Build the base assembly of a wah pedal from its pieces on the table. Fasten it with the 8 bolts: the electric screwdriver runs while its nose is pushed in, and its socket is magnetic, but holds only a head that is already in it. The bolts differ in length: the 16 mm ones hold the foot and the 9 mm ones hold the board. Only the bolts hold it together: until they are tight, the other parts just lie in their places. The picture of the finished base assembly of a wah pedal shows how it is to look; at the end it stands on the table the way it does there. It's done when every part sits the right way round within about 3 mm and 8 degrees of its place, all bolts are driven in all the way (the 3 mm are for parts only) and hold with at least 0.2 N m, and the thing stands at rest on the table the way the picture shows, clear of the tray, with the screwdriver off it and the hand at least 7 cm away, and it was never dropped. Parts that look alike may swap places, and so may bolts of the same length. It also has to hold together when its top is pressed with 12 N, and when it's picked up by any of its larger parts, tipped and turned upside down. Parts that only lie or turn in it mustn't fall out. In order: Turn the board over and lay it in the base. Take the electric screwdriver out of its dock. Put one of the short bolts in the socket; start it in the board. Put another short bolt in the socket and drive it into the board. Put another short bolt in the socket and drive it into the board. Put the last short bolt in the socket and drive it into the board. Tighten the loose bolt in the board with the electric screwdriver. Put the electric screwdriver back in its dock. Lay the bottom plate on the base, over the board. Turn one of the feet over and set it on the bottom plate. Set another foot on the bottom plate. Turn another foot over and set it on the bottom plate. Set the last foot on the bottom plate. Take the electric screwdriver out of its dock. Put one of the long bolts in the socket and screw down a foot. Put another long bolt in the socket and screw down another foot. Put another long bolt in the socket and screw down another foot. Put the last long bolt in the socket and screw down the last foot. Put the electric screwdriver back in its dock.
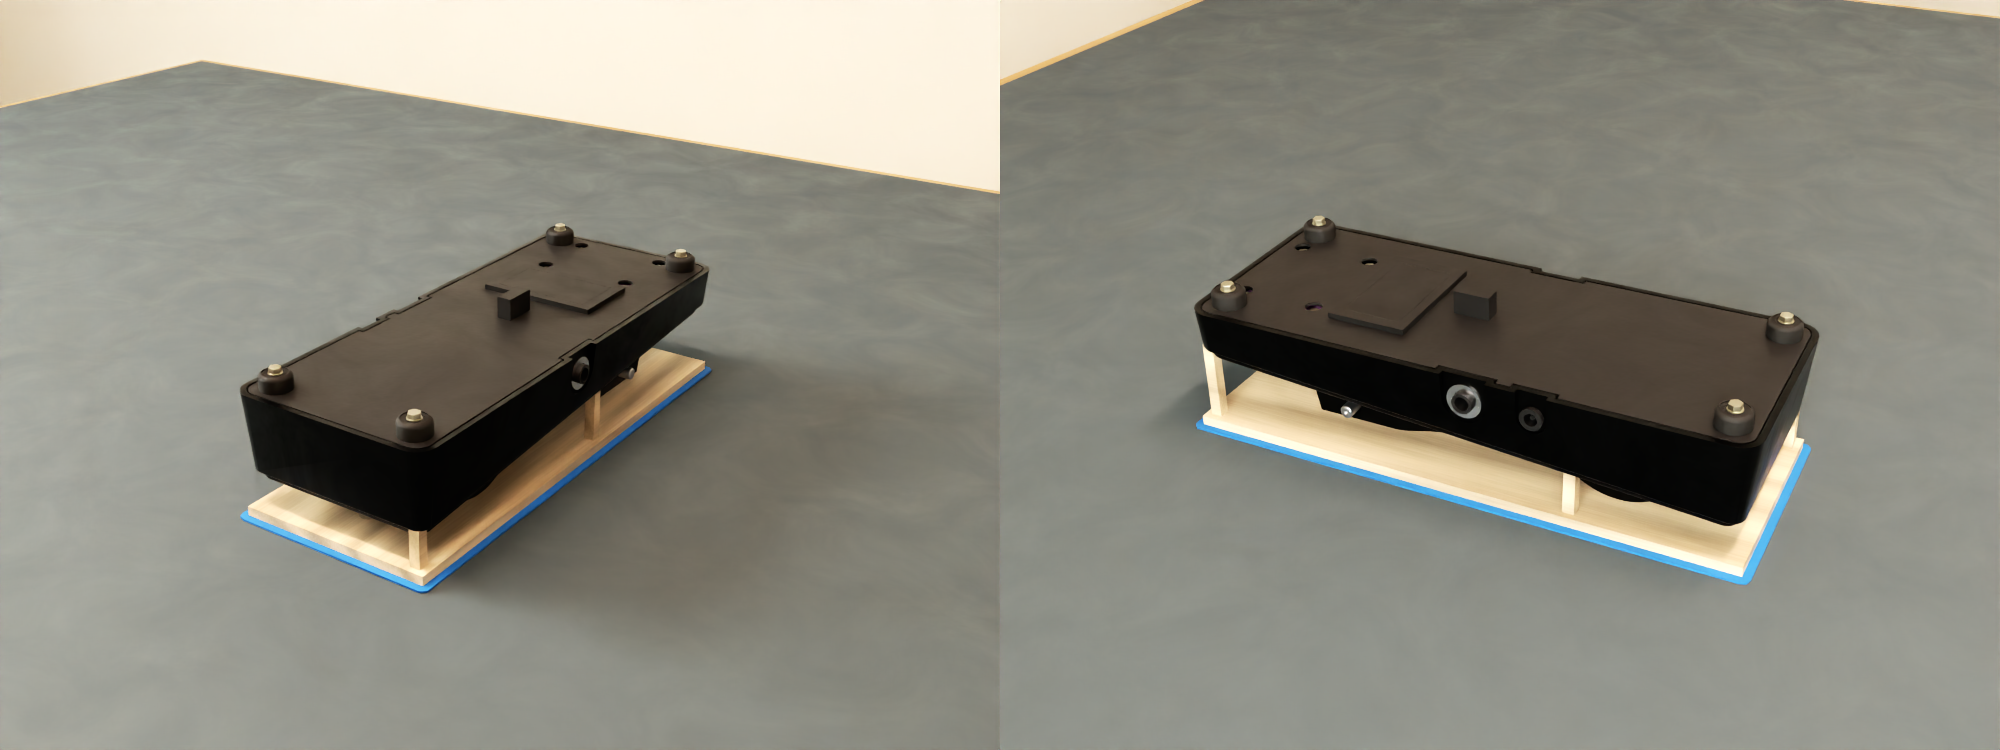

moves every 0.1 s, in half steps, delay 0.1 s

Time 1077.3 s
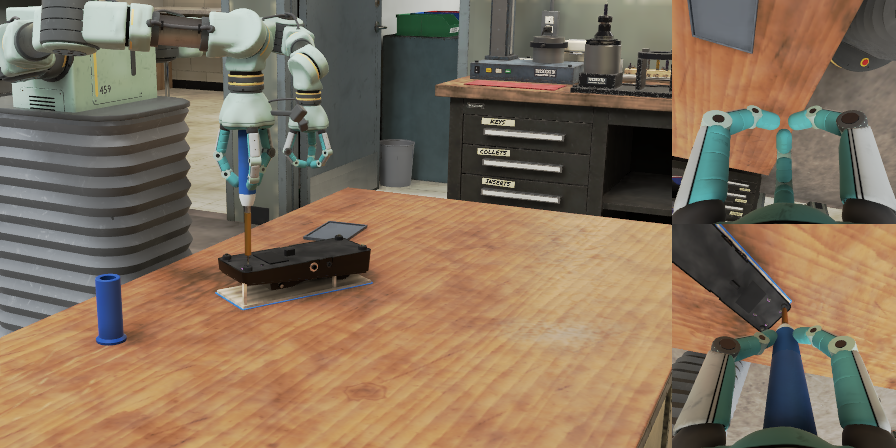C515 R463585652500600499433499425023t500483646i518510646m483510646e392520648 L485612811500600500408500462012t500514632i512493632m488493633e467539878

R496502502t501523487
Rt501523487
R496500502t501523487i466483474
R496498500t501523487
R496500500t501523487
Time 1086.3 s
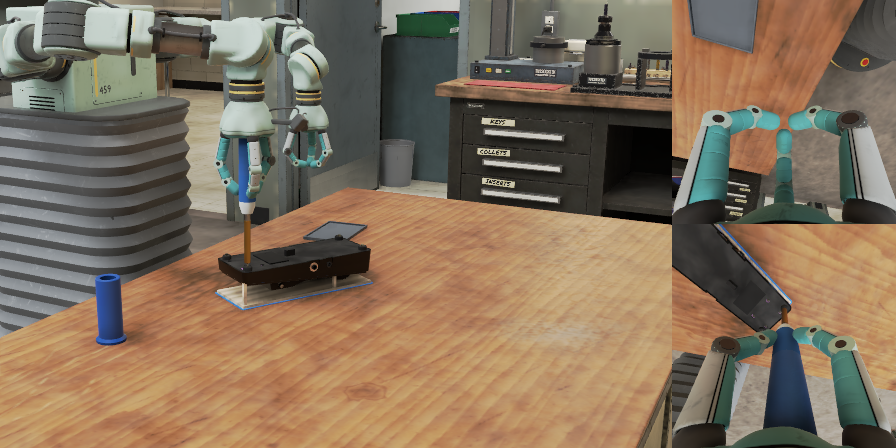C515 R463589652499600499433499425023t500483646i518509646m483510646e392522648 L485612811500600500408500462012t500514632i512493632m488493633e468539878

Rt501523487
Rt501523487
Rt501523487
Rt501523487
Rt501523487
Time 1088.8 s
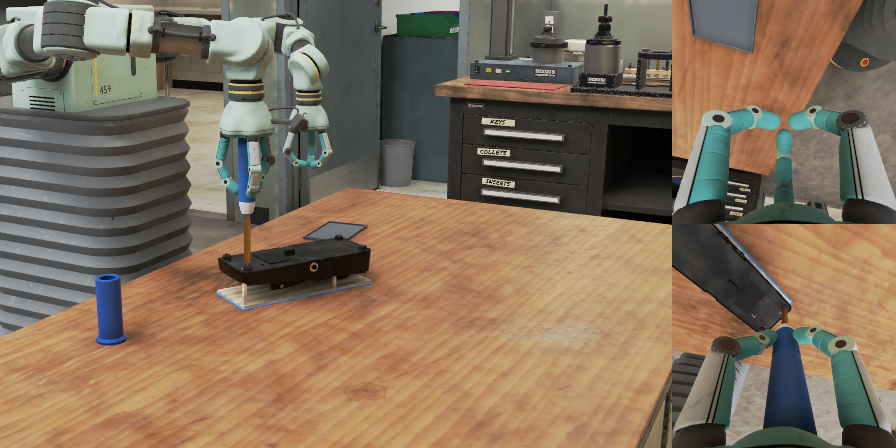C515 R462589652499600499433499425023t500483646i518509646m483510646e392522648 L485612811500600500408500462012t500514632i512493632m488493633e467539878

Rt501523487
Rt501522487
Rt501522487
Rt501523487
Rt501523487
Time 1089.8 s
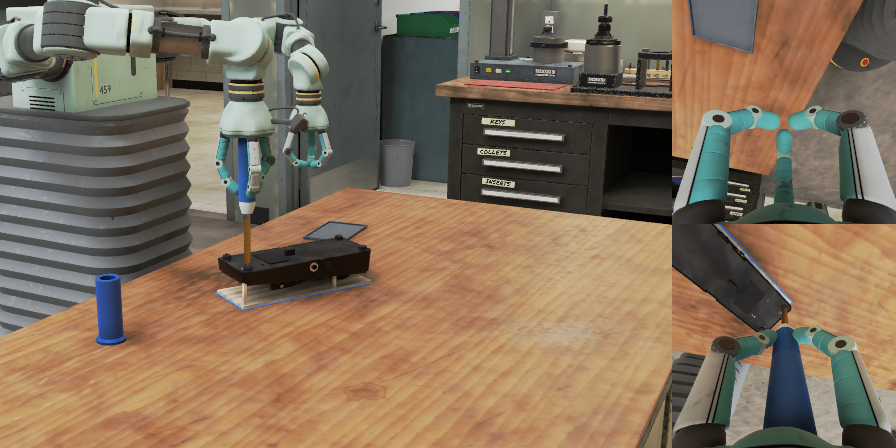C515 R462589652499600499433499425023t500483646i518509646m483510646e392522648 L485612811500600500408500462012t500514632i512493632m488493633e467539878

Rt501523487
Rt501522487
Rt501522487
Rt501522487
Rt501523487
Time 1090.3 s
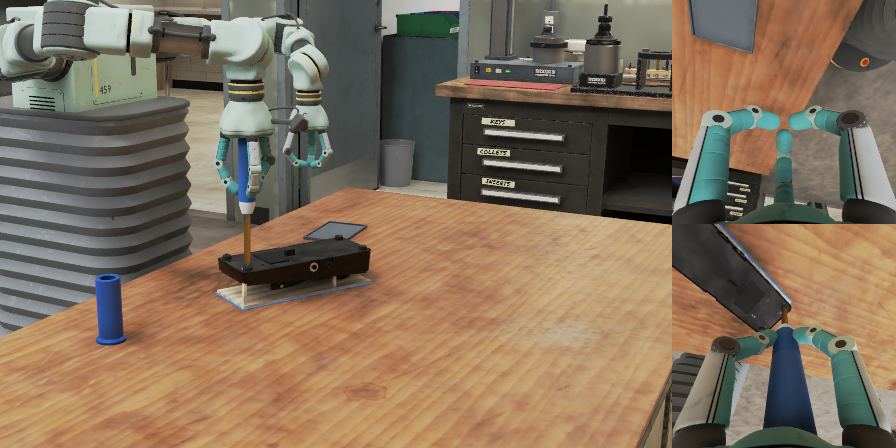C515 R462589652499600499433499425023t500483646i518509646m483510646e392522648 L485612811500600500408500462012t500514632i512493632m488493633e467539878

Rt501523487
R496498500t501522487
R496502500t501522487
R496508500t501522487
R498514500t501522487
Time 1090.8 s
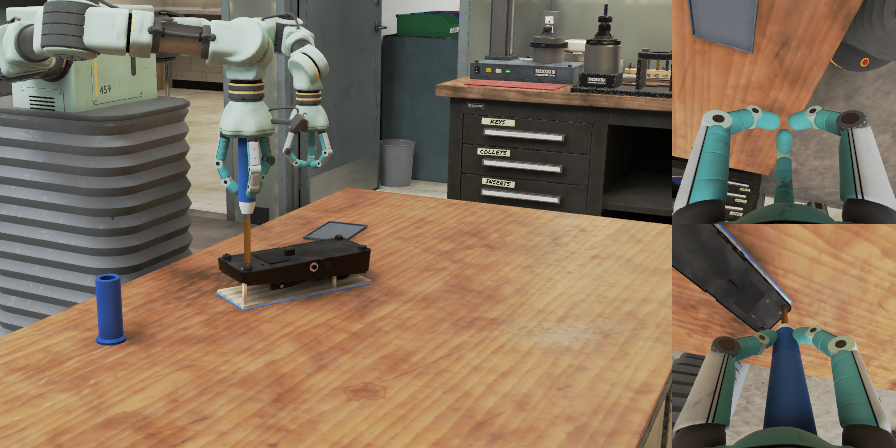C515 R462589652500600499433499425023t500483646i518509646m483510646e392522648 L485612811500600500408500462012t500514632i512493632m488493633e468539878

R498518500t501522487
R498518500t501522487
R496518500t501522487
Rt501522488m533482474
Rt501522488
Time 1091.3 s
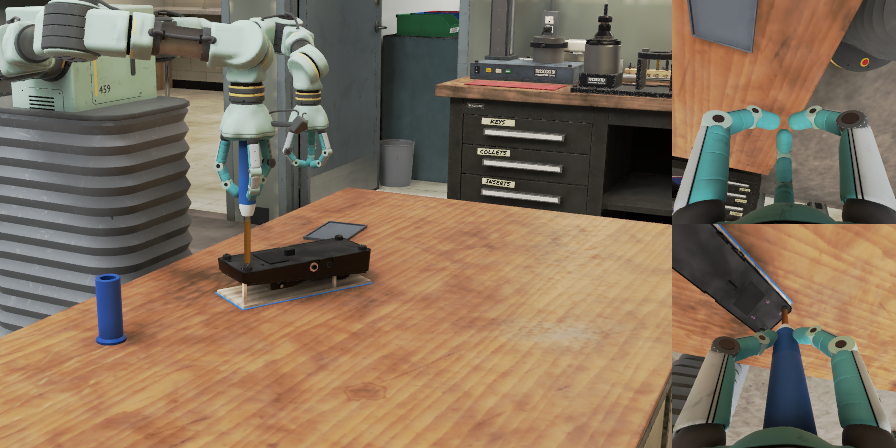C515 R463590652500600498433498425023t500483646i518510646m483510646e393523648 L485612811500600500408500462012t500514632i512493632m488493633e468539878

Rt501522488
Rt501522488
R496512498t501522488
R496506498t501522488
R496500498502500500500t501522488
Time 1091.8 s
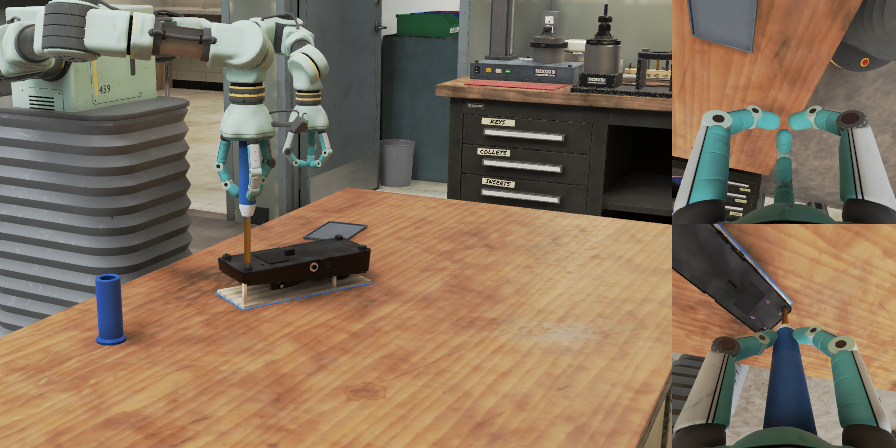C515 R463590652499600498433498425023t500483646i518510646m483510646e393523648 L485612811500600500408500462012t500514632i512493632m488493633e468539878

R496494500t501522488
R496494500t501522487
R496494502t501522487
Rt501522487
Rt501522488
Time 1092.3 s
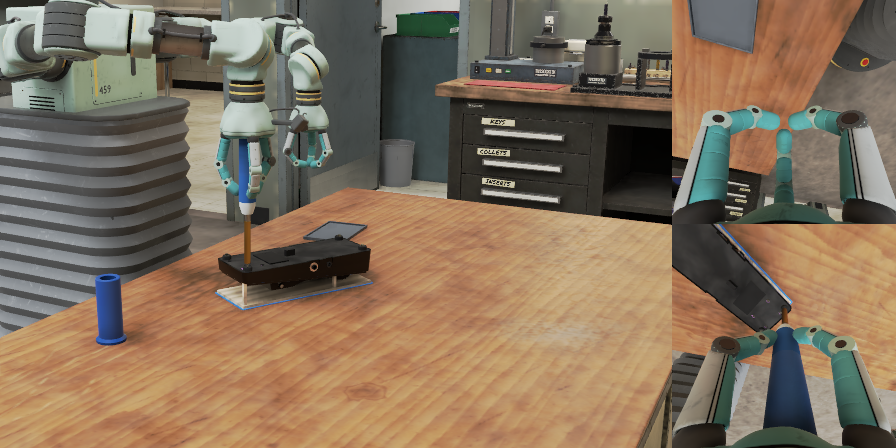C515 R463589652499600499433499425023t500483646i518510646m483510646e392522648 L485612811500600500408500462012t500514632i512493632m488493633e468539878

Rt501522488
Rt501522488
Rt501522488
Rt501522488
Rt501522488
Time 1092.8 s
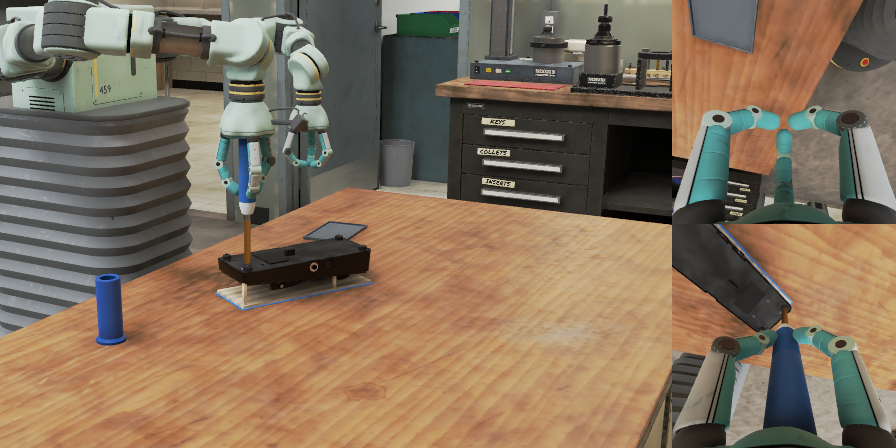C515 R462589652499600499433499425023t500483646i518510646m483510646e392522648 L485612811500600500408500462012t500514632i512493632m488493633e468539878

Rt501522488i465483474
Rt502522488
Rt502522488
Rt502522487
Rt502522487
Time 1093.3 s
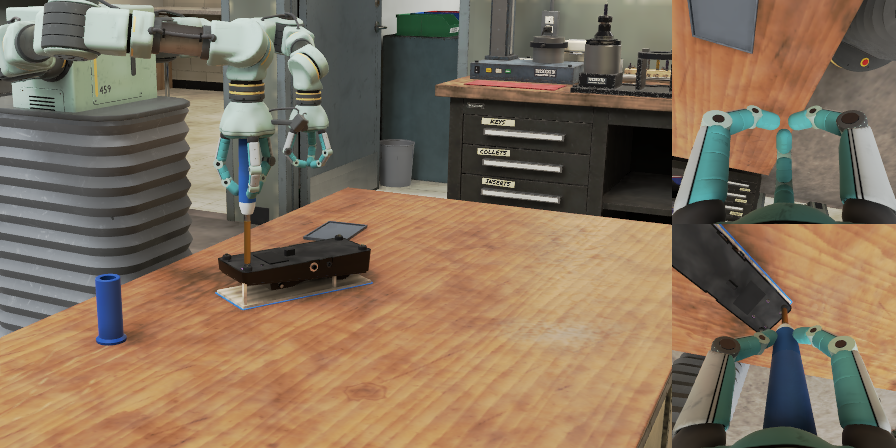C515 R462589652499600499433499425023t500483646i518510646m483510646e392522648 L485612811500600500408500462012t500514632i512493632m488493633e468539878

Rt502522487
Rt502522488
Rt502522488
Rt502522488
Rt502522487
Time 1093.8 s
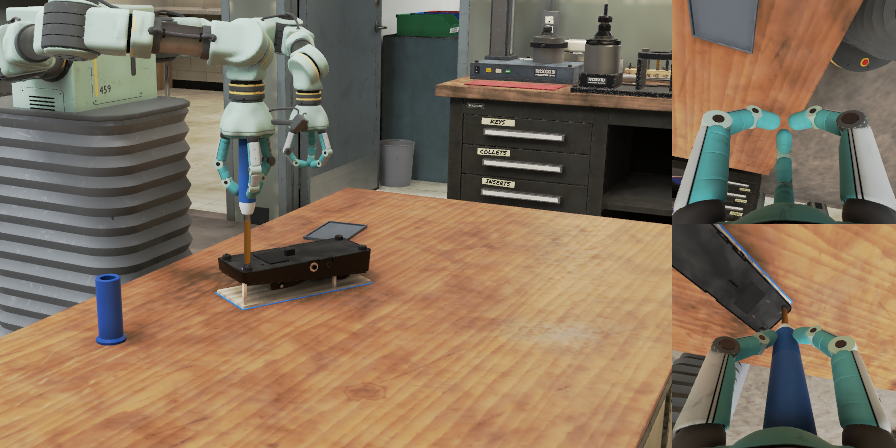C515 R462589652499600499433499425023t500483646i518510646m483510646e392522648 L485612811500600500408500462012t500514632i512493632m488493633e468539878

Rt502522487
Rt502522488
Rt502522488
Rt502522488
Rt502522488
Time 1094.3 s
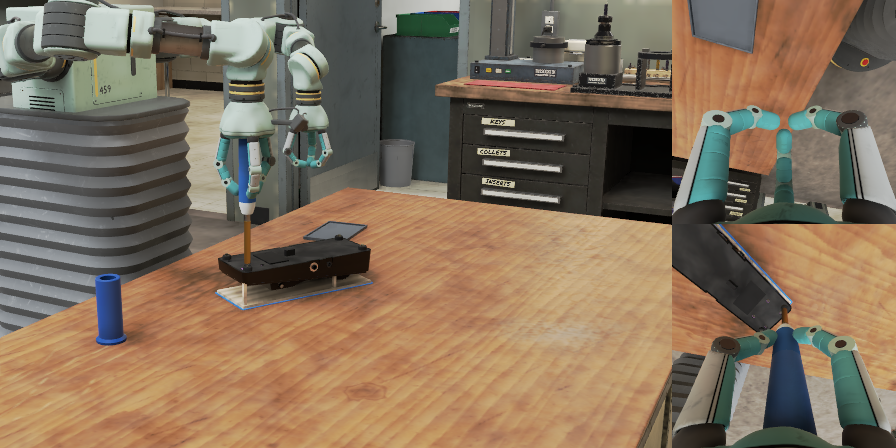C515 R462589652499600499433499425023t500483646i518510646m483510646e392522648 L485612811500600500408500462012t500514632i512493632m488493633e468539878

Rt502522488
Rt502522488
Rt502522488
Rt502522488
Rt502522488
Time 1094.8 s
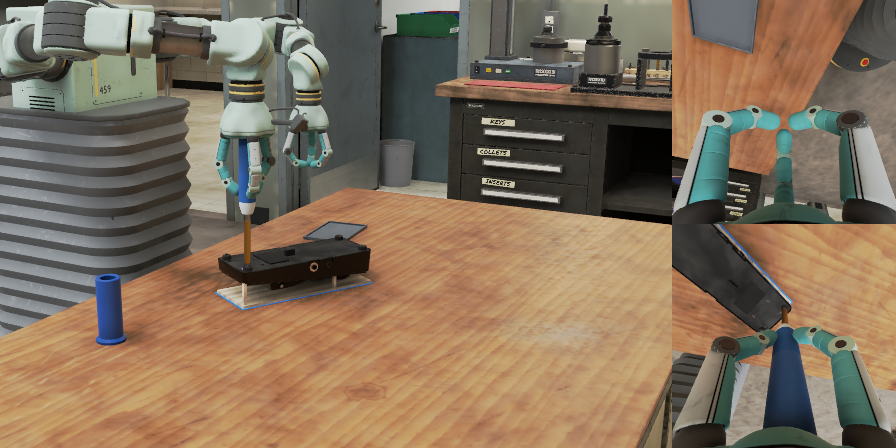C515 R462589652499600499433499425023t500483646i518510646m483510646e392522648 L485612811500600500408500462012t500514632i512493632m488493633e468539878

Rt502522488
Rt502522488
Rt502522488
Rt502522488
Rt502522488
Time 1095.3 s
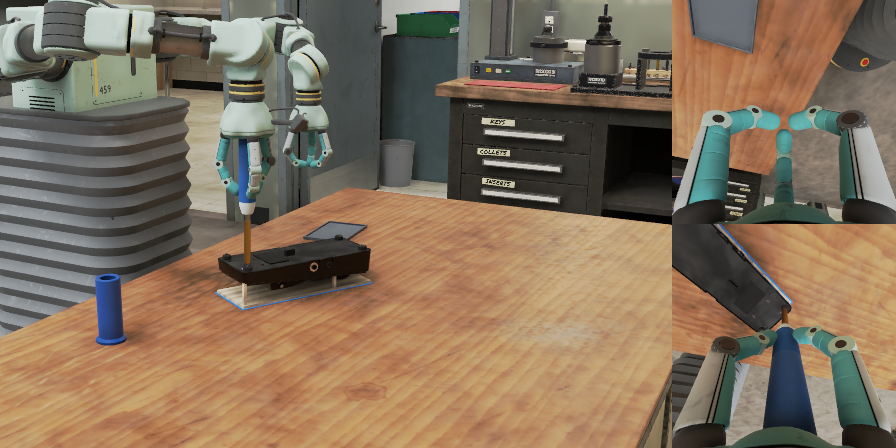C515 R462589652499600499433499425023t500483646i518510646m483510646e392522648 L485612811500600500408500462012t500514632i512493632m488493633e468539878

Rt502522488
Rt502522488
Rt502522488
Rt502522488
Rt502522488
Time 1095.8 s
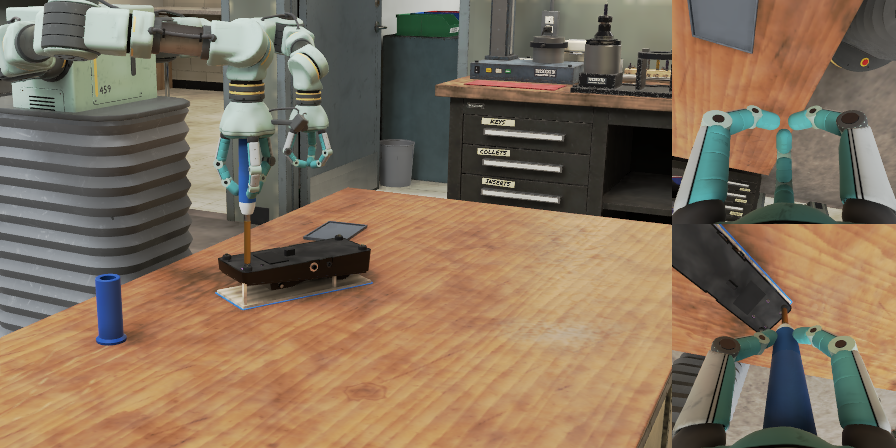C515 R462589652499600499433499425023t500483646i518510646m483510646e392522648 L485612811500600500408500462012t500514632i512493632m488493633e468539878

Rt502522488
Rt502522488
Rt502522488
Rt502522488
Rt502522488
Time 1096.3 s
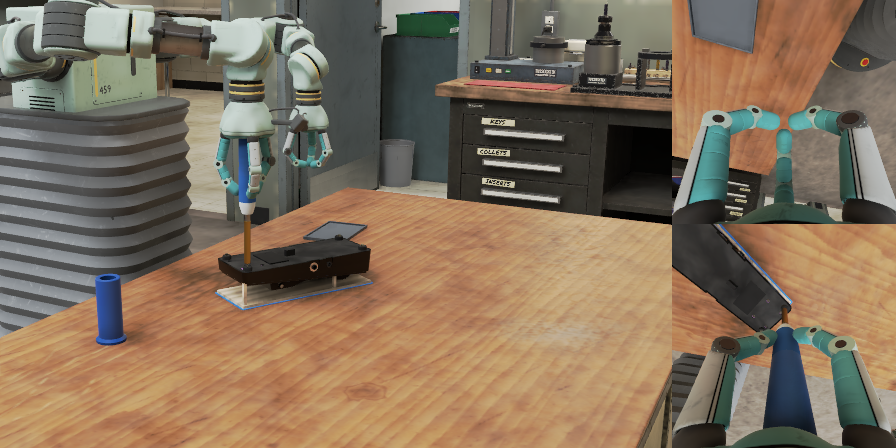C515 R462589652499600499433499425023t500483646i518510646m483510646e392522648 L485612811500600500408500462012t500514632i512493632m488493633e468539878

Rt502522488
Rt502522488
Rt502522488
Rt502522488
Rt502522488
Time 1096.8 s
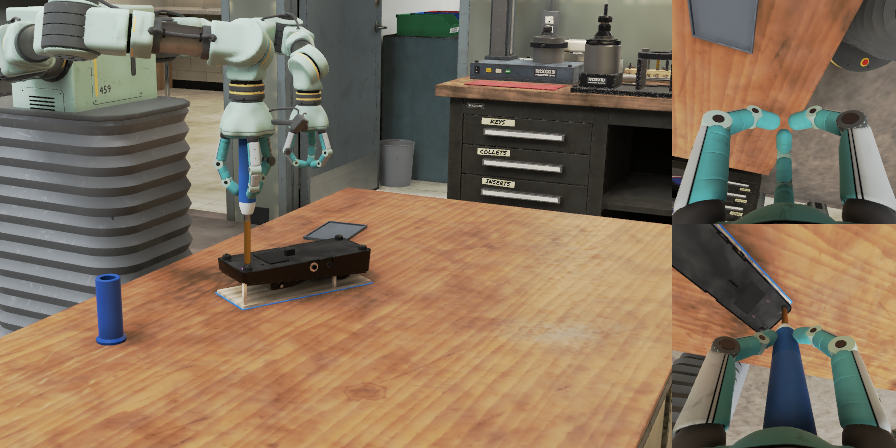C515 R462589652499600499433499425023t500483646i518510646m483510646e392522648 L485612811500600500408500462012t500514632i512493632m488493633e468539878

Rt502522488
Rt502522488
Rt502522488
R496502500t502522488
R496514500t502522488
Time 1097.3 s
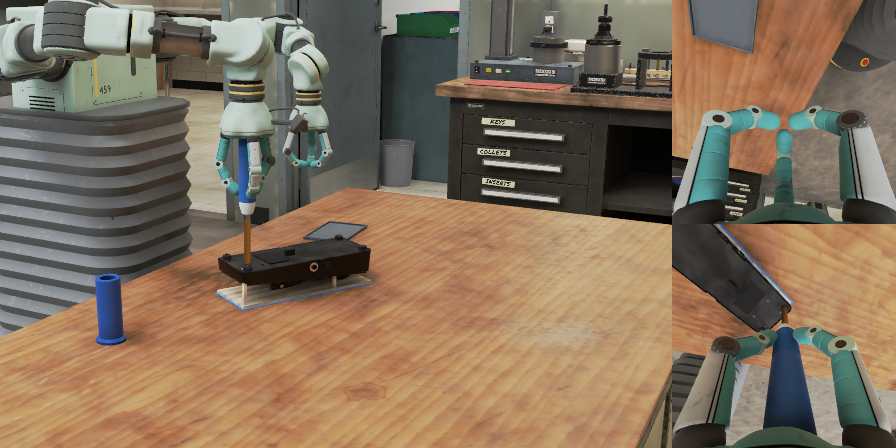C515 R462589652499600499433499425023t500483646i518510646m483510646e392522648 L485612811500600500408500462012t500514632i512493632m488493633e468539878

R494528499t502522488
R494538498t502522488
R494542498t502522488
R492546495t500525484i468482476m532482476
R493548493
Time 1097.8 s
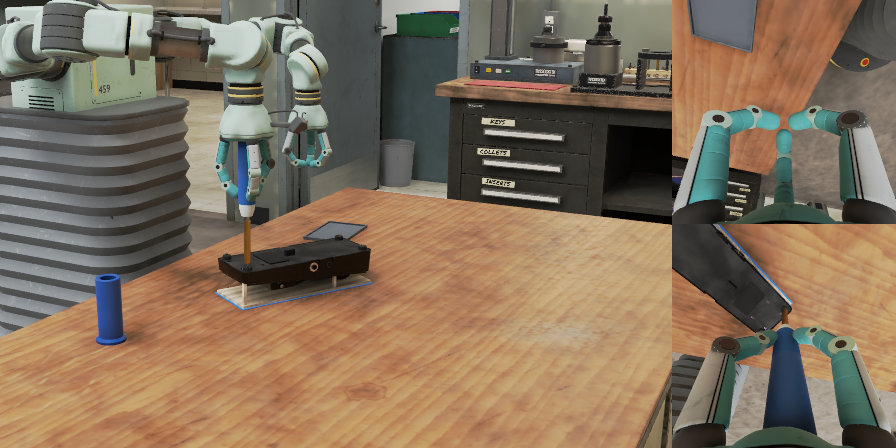C515 R462590653500600498433499425022t500483646i518510646m483510646e393524648 L485612811501600499408500462012t500514632i512493632m488493633e468539877

Rt500524485
R491546491
hold
hold
hold
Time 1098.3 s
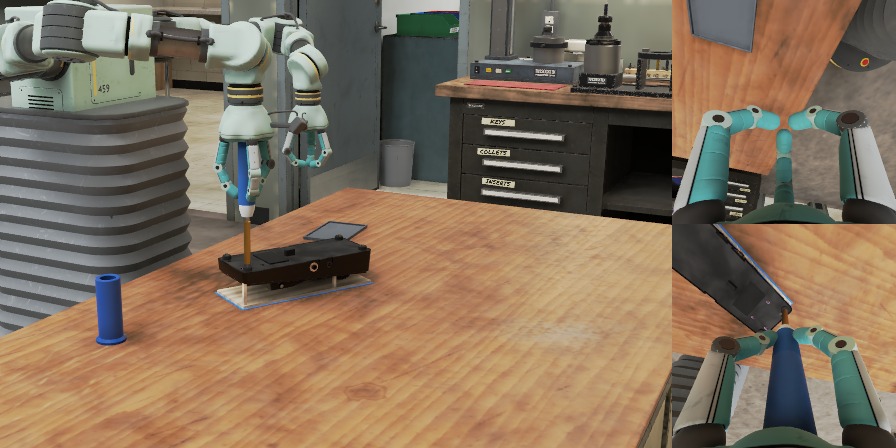C515 R462590652500600499433499425022t500483645i518510646m483510646e392524648 L485612811500600500408500462012t500514632i512493632m488493633e468539877

hold
hold
hold
hold
hold
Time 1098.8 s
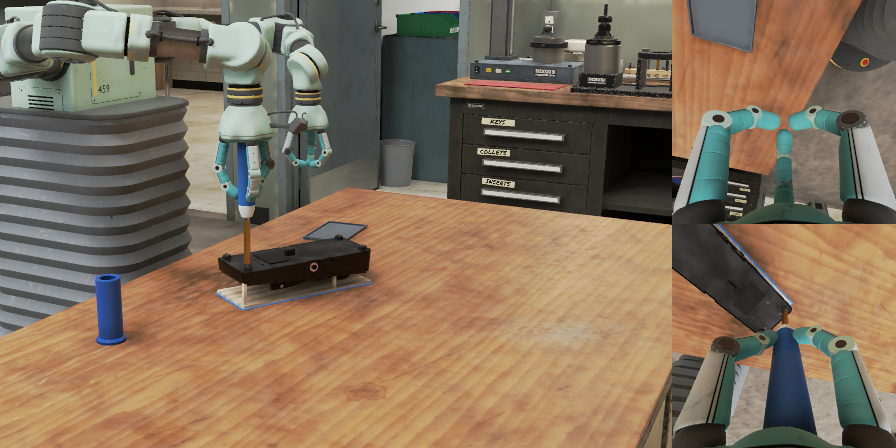C515 R462591652501600499433499425022t500483645i518510646m483510646e392524648 L485612811500600499408500462012t500514632i512493632m488493633e468539877

hold
hold
R492544495
hold
hold
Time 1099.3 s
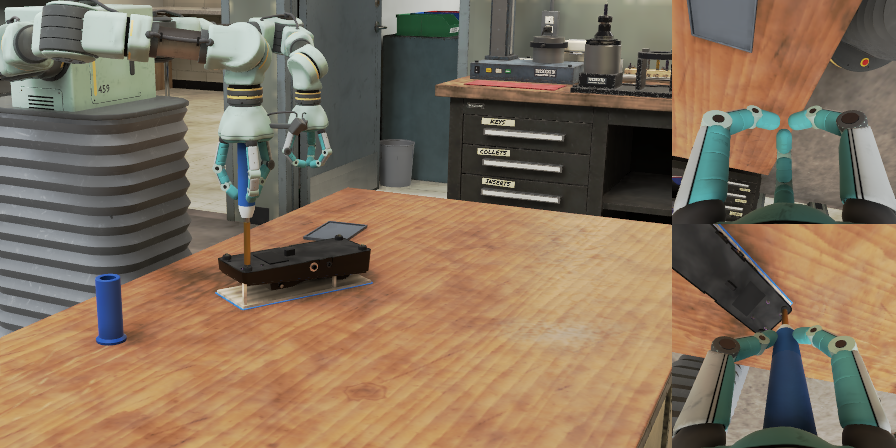C515 R462591652501600499433500425022t500483645i518510646m483510646e392524648 L485612811500600499408500462012t500514632i512493632m488493633e468539877

hold
R492544495
hold
hold
R493546493
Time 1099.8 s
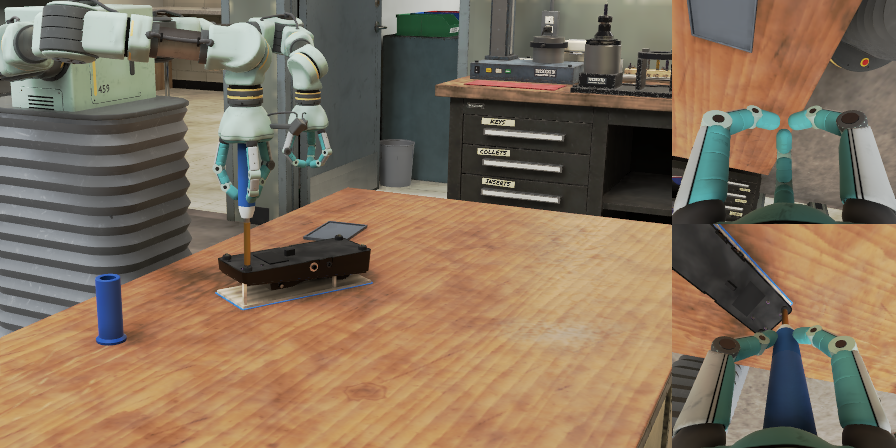C515 R462591652501600499433499425022t500483645i518510646m483510646e392524648 L485612811500600499408500462012t500514632i512493632m488493633e468539877

hold
hold
R492544495
hold
hold
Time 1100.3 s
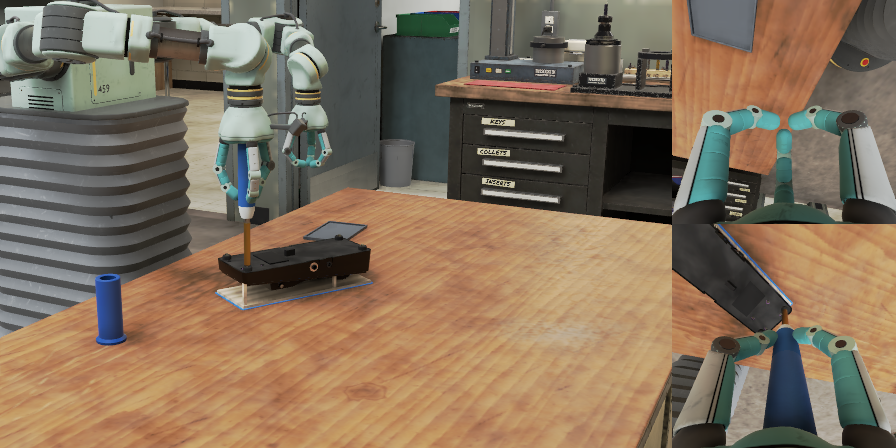C515 R462591652500600499433499425022t500483645i518510646m483510646e393524648 L485612811500600499408500462012t500514632i512493632m488493633e468539877

hold
R490544495
hold
hold
R493544493
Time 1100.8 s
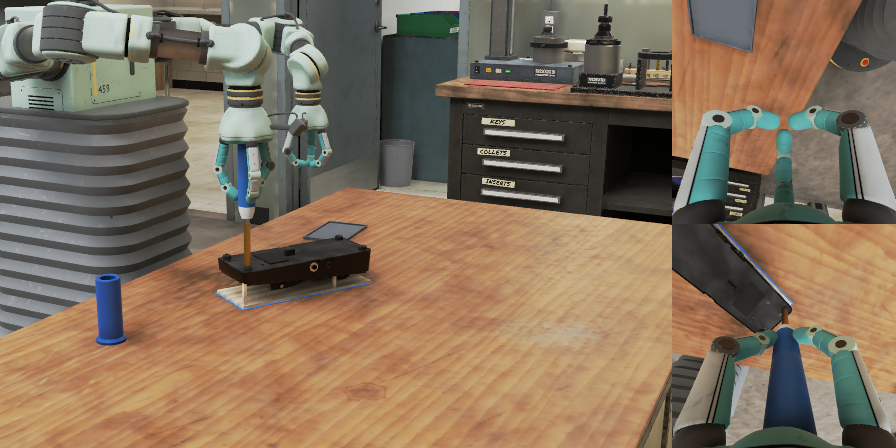C515 R462591652501600499433499425022t500483645i518509646m483510646e392524648 L485612811500600499408500462012t500514632i512493632m488493633e468539877

hold
hold
R492546495
hold
hold
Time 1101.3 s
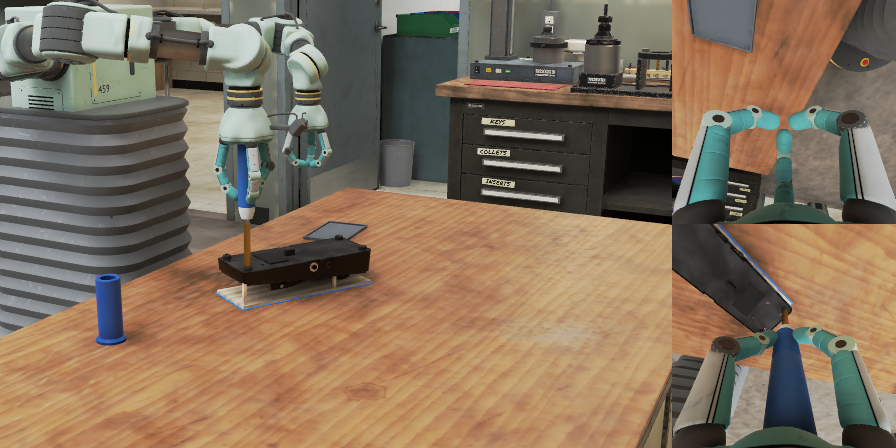C515 R462591652501600499433500425022t500483645i518509646m483510646e392524648 L485612811500600499408500462012t500514632i512493632m488493633e468539877

hold
hold
hold
hold
hold
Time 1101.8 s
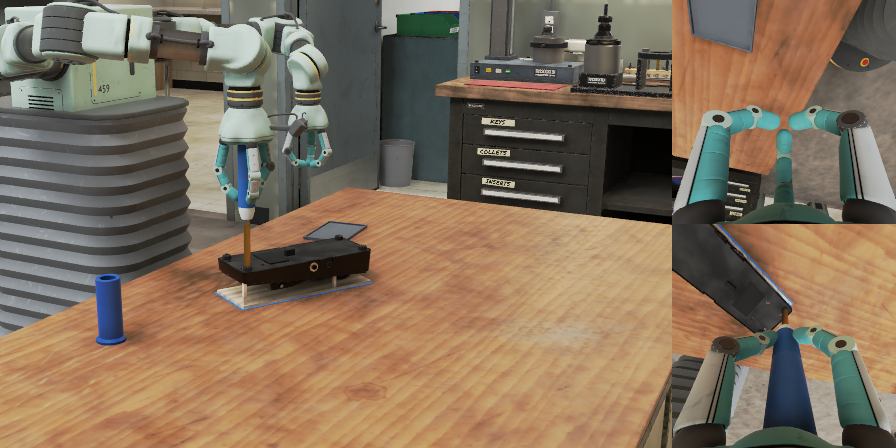C515 R462592652501600499433499425022t500483645i518509646m483510646e392525648 L485612811500600499408500462012t500514632i512493632m488493633e468539877

hold
hold
hold
hold
R493544493
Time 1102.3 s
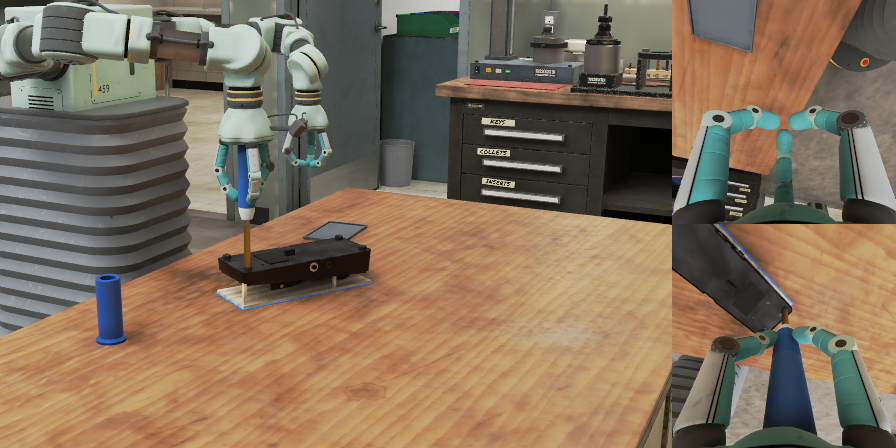C515 R462592652501600499434500425022t500483645i519509646m483510646e392525648 L485612811500600499408500462012t500514632i512493632m488493633e468539877

hold
hold
Re504514500
hold
hold
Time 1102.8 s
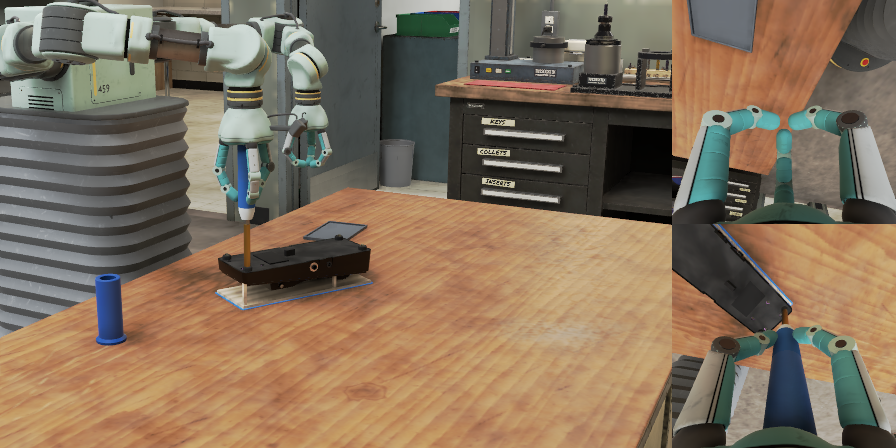C515 R462592652501600499434500425022t500483645i518509646m483510646e392524648 L485612811500600499408500462012t500514632i512493632m488493633e468539877

hold
hold
hold
hold
hold
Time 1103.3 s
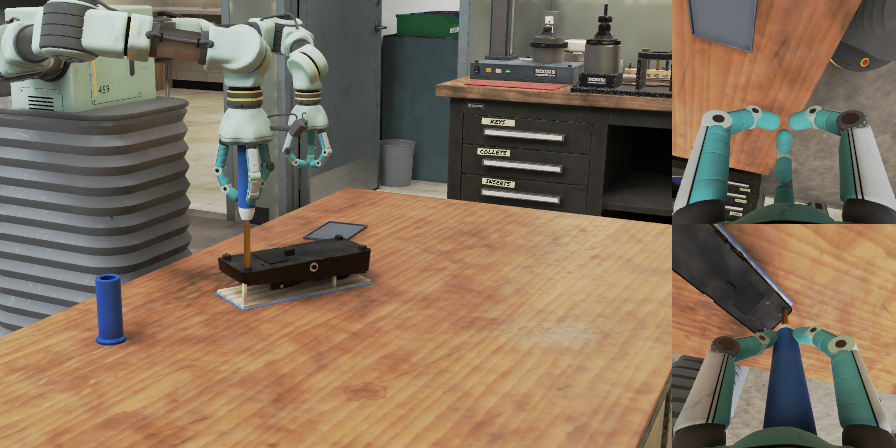C515 R462592652501600499433500425022t500483645i518509646m483510646e393523648 L485612811500600499408500462012t500514632i512493632m488493633e468539877

hold
hold
hold
hold
hold
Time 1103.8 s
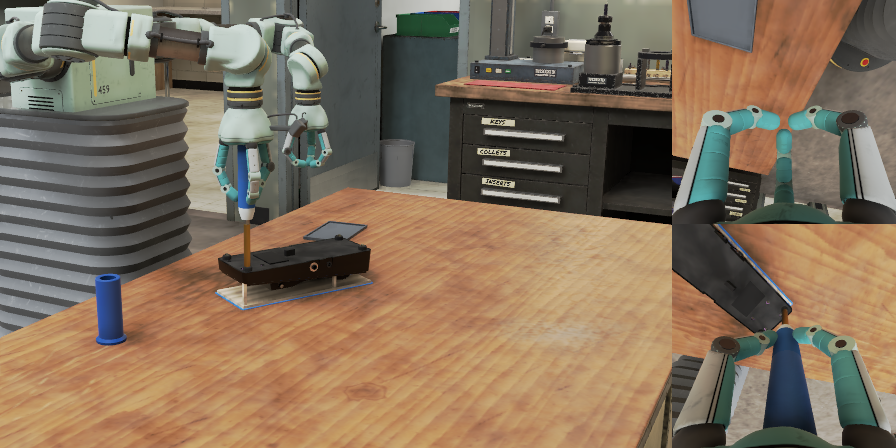C515 R462592652501600499433500425022t500483645i518509646m483510646e393523648 L485612811500600499408500462012t500514632i512493632m488493633e468539877

hold
hold
hold
hold
hold
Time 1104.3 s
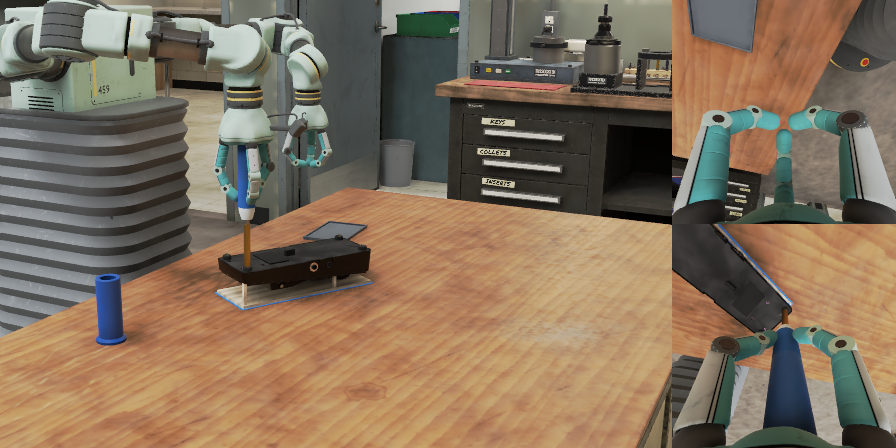C515 R462592652501600499433500425022t500483645i518509646m483510646e393523648 L485612811500600499408500462012t500514632i512493632m488493633e468539877

R492534495
R494524496
R496512498
R498500500
R498490500
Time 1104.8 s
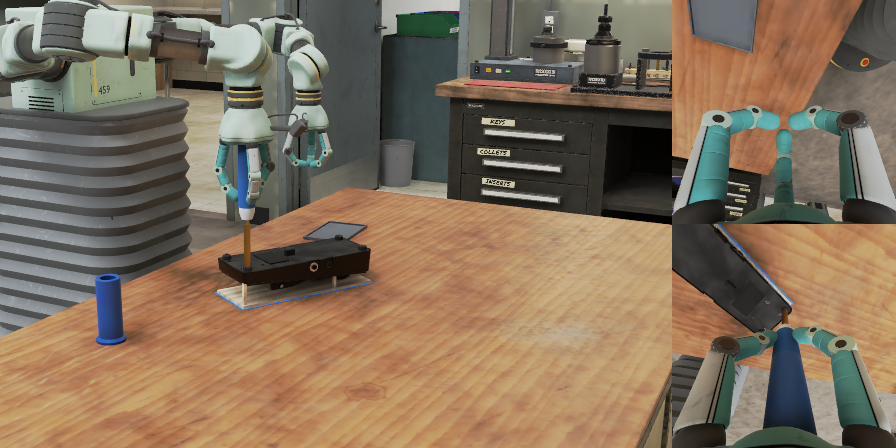C515 R462591652500600499433499425022t500483646i519509646m483510646e393523648 L485612811500600500408500462012t500514632i512493632m488493633e468540877

R496484500
R496478500
R496472502t500525485
R498460502
R496458502
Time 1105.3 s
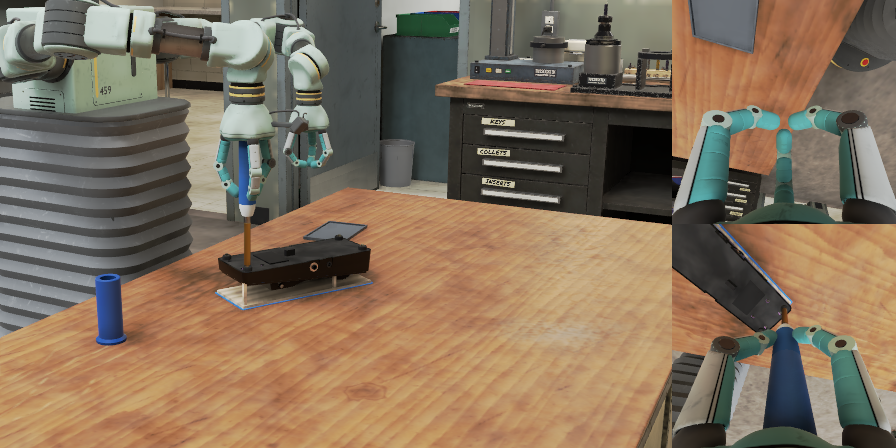C515 R463588652499600499433499425023t500483646i519509646m483510646e392520649 L485612810500600500408500462012t500514632i512493632m488493633e467539878

R496466502
R498480500
hold
hold
hold
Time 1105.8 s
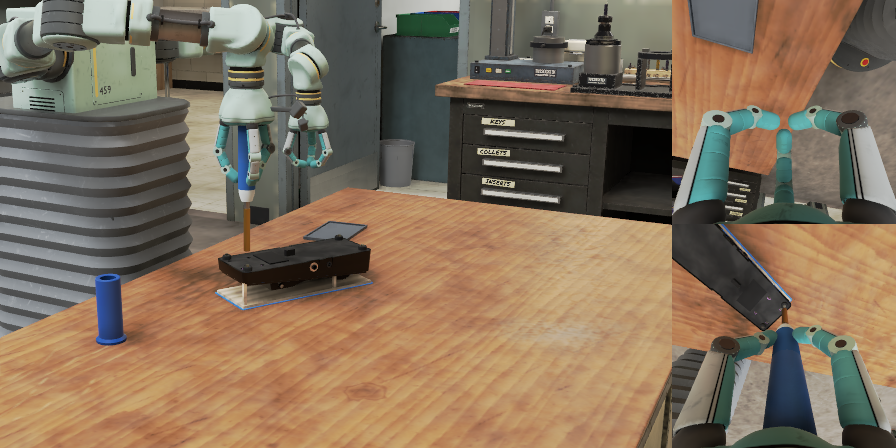C515 R463583652499600499433499425023t500483646i519509646m483510646e392518649 L485612811500600500408500462012t500514632i512493632m488493633e467539878

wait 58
R496494500
R492488497
R485480493
R469474481
R453470468
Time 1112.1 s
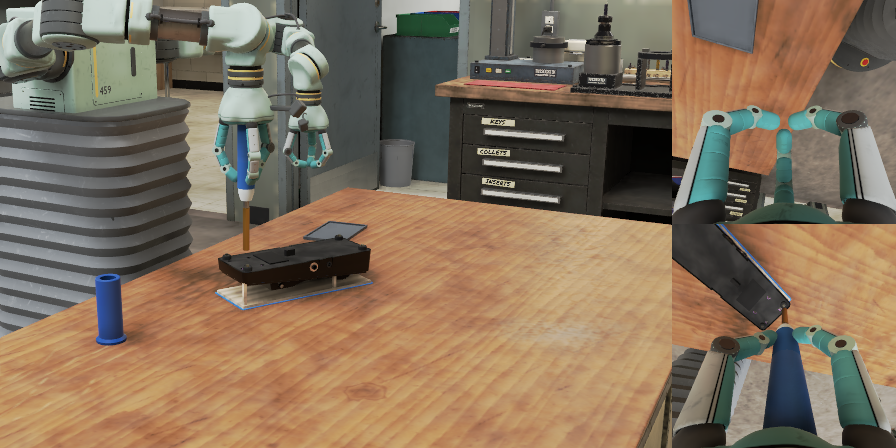C515 R461582651499600499433499425023t500483646i519509646m483510646e390517648 L485612811500600500408500462012t500514632i512493632m488493633e467539878

R434470452
R421472441
R411476432
R406478430
R406478428
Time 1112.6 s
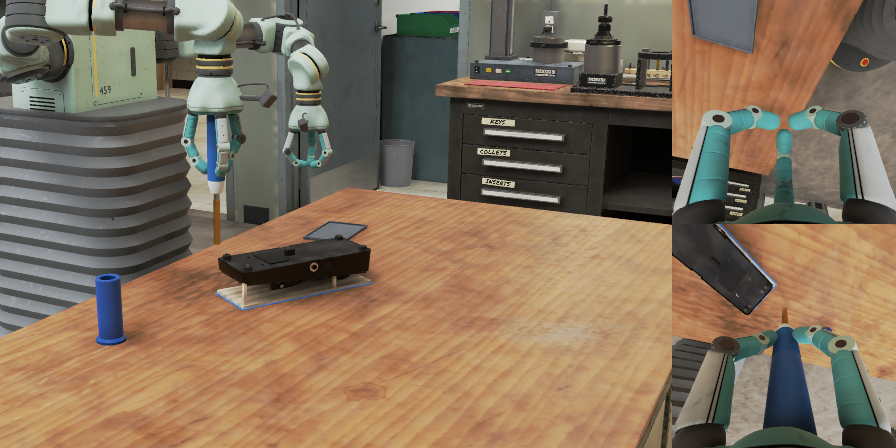C515 R447577640500600499433499425022t500483646i519509646m483510646e374514642 L485612811500600500408500462012t500514632i512493632m488493633e467539878

R406478430500500500500
R406478428
R406484430i467483476
R408490430
R411496432
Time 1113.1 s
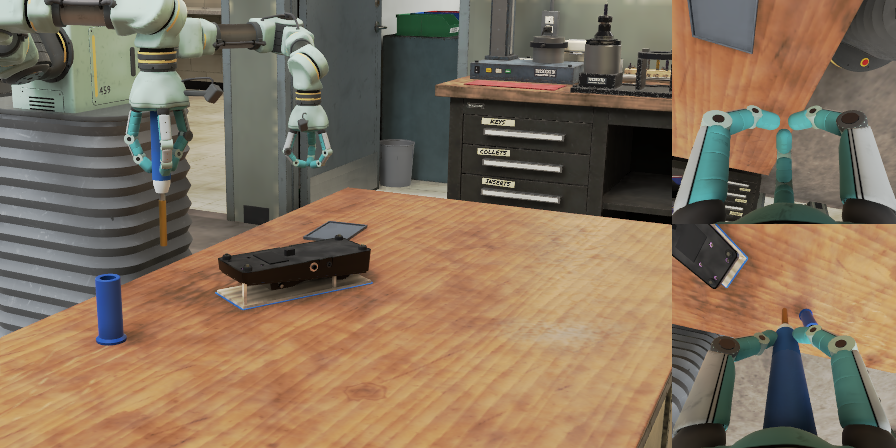C515 R427573624500600500433500425022t500483646i519509646m483510646e355515637 L485612810500600500408500462012t500514632i512493632m488493633e468539878

R419502439
R430506450
R449506464498500500500
R466504477
hold
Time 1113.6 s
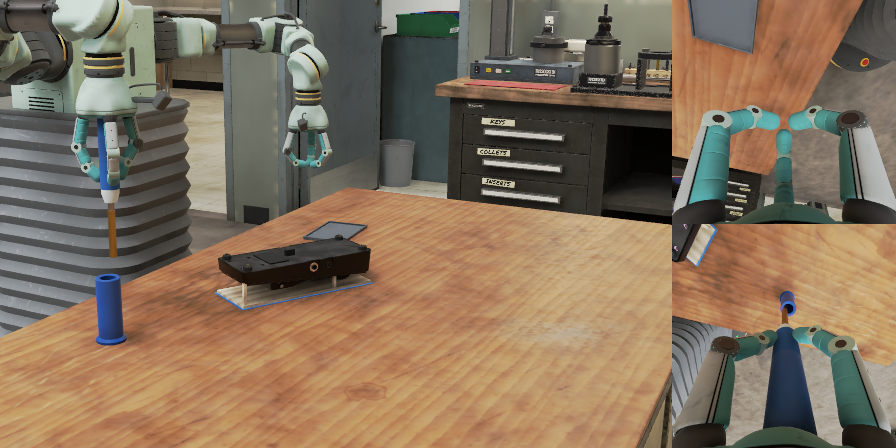C515 R411575613500600499433500425022t500483646i519509646m483510646e344518636 L485612810500600500408500462012t500514632i512493632m488493633e468539878

hold
R500494502
hold
hold
hold
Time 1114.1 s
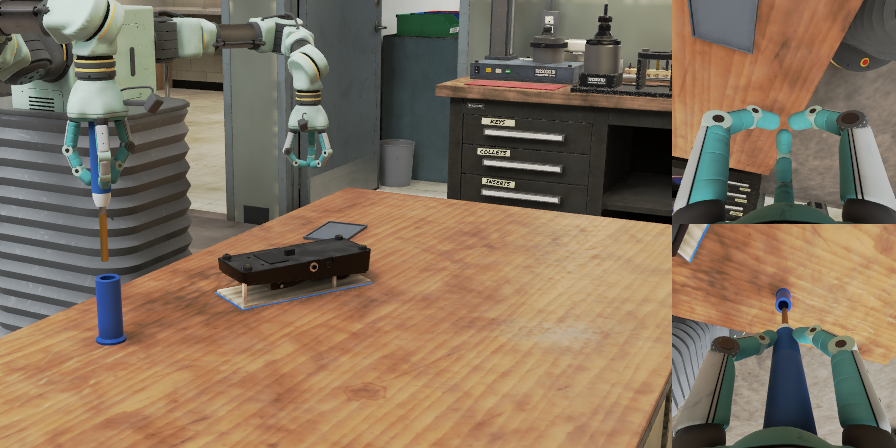C515 R410575612500600499433499425022t500483646i519509646m483510646e343518636 L485612810500600500408500462012t500514632i512493632m488493633e468539878

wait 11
R498498502
R500502502
R502510504
R502520504
R502534504
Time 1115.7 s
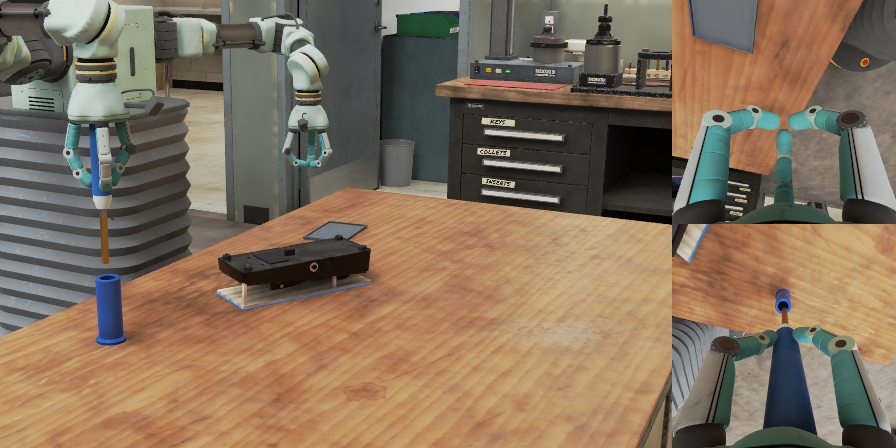C515 R411578612500600499434499425022t500483646i519509646m483510646e344519636 L485612810500600500408500462012t500514632i512493632m488493633e468539878

R502548504
R502560502
R500568502
R498570502
R498570504
